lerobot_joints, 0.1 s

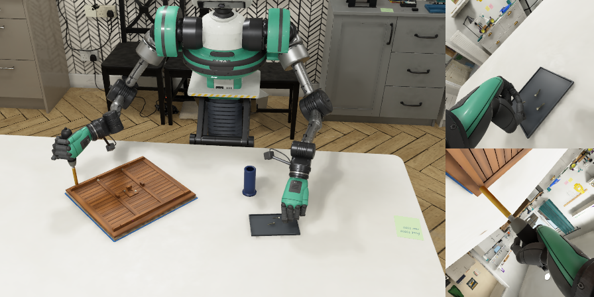R joints 18 36 -8 101 -34 -67 -30, 551 -517 170, 8 -100 -3, 97 8 -24, 0, tips 37 65 103, 20 37 69, 5 35 70, -9 29 68, -21 28 68. L joints 45 28 -28 72 37 -57 3, 660 248 21, 5 -1 -100, -98 20 -5, 0, tips 18 -39 106, 19 -51 108, 6 -44 64, -10 -43 57, -22 -42 51. Torso joints 232. Base. Camera 1855 156 1027, -84 -7 -53, -9 100 0
{"right_j1.pos": 18.1, "right_j2.pos": 36.4, "right_j3.pos": -8.4, "right_j4.pos": 101.1, "right_j5.pos": -34.0, "right_j6.pos": -67.0, "right_j7.pos": -30.0, "right_grip.pos": 0, "right_thumb_x.pos": 36.6, "right_thumb_y.pos": 64.8, "right_thumb_z.pos": 102.6, "right_index_x.pos": 20.4, "right_index_y.pos": 37.5, "right_index_z.pos": 69.4, "right_middle_x.pos": 5.2, "right_middle_y.pos": 35.5, "right_middle_z.pos": 70.0, "right_ring_x.pos": -8.7, "right_ring_y.pos": 29.4, "right_ring_z.pos": 68.4, "right_little_x.pos": -21.2, "right_little_y.pos": 27.7, "right_little_z.pos": 67.7, "left_j1.pos": 44.9, "left_j2.pos": 28.4, "left_j3.pos": -27.9, "left_j4.pos": 71.8, "left_j5.pos": 36.6, "left_j6.pos": -56.9, "left_j7.pos": 2.8, "left_grip.pos": 0, "left_thumb_x.pos": 17.9, "left_thumb_y.pos": -39.2, "left_thumb_z.pos": 106.1, "left_index_x.pos": 19.1, "left_index_y.pos": -51.4, "left_index_z.pos": 108.0, "left_middle_x.pos": 6.5, "left_middle_y.pos": -44.5, "left_middle_z.pos": 63.7, "left_ring_x.pos": -10.5, "left_ring_y.pos": -42.5, "left_ring_z.pos": 56.9, "left_little_x.pos": -21.6, "left_little_y.pos": -41.7, "left_little_z.pos": 51.5, "t1.pos": 232.4, "forward.pos": 0.0, "left.pos": 0.0, "turn_left.pos": 0.0}

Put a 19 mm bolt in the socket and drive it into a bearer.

{"right_j1.pos": 18.1, "right_j2.pos": 36.1, "right_j3.pos": -8.8, "right_j4.pos": 100.5, "right_j5.pos": -34.9, "right_j6.pos": -66.8, "right_j7.pos": -29.2, "right_grip.pos": 0, "right_thumb_x.pos": 33.6, "right_thumb_y.pos": 71.9, "right_thumb_z.pos": 97.9, "right_index_x.pos": 21.4, "right_index_y.pos": 44.5, "right_index_z.pos": 53.4, "right_middle_x.pos": 5.3, "right_middle_y.pos": 43.5, "right_middle_z.pos": 53.0, "right_ring_x.pos": -10.9, "right_ring_y.pos": 41.3, "right_ring_z.pos": 48.3, "right_little_x.pos": -22.8, "right_little_y.pos": 39.8, "right_little_z.pos": 45.3, "left_j1.pos": 45.0, "left_j2.pos": 28.3, "left_j3.pos": -28.0, "left_j4.pos": 71.6, "left_j5.pos": 36.6, "left_j6.pos": -56.9, "left_j7.pos": 2.7, "left_grip.pos": 0, "left_thumb_x.pos": 18.3, "left_thumb_y.pos": -42.2, "left_thumb_z.pos": 104.4, "left_index_x.pos": 19.9, "left_index_y.pos": -48.0, "left_index_z.pos": 105.8, "left_middle_x.pos": 6.5, "left_middle_y.pos": -44.5, "left_middle_z.pos": 63.7, "left_ring_x.pos": -10.2, "left_ring_y.pos": -42.3, "left_ring_z.pos": 57.2, "left_little_x.pos": -21.1, "left_little_y.pos": -41.2, "left_little_z.pos": 51.8, "t1.pos": 232.2, "forward.pos": 0.0, "left.pos": 0.0, "turn_left.pos": 0.0}
